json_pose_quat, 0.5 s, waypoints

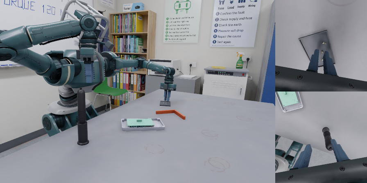R 342 -290 268, 0 1 -100, 58 -81 -1, 52. L 425 427 34, -1 -11 -99, 98 -19 1, 13. Base. Camera 856 -839 379, -46 86 -22, 88 48 2
{"right": {"position": [0.342, -0.290, 0.268], "rotation": [0.004, -0.952, -0.305, -0.003], "gripper": 0.052}, "left": {"position": [0.425, 0.427, 0.034], "rotation": [0.037, 0.771, 0.634, -0.040], "gripper": 0.013}, "base": [0.000, 0.000, 0.000]}

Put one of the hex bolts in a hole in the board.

{"right": {"position": [0.329, -0.328, 0.279], "rotation": [0.003, -0.952, -0.305, 0.002]}, "left": {"position": [0.423, 0.427, 0.032], "rotation": [0.037, 0.772, 0.634, -0.040]}}
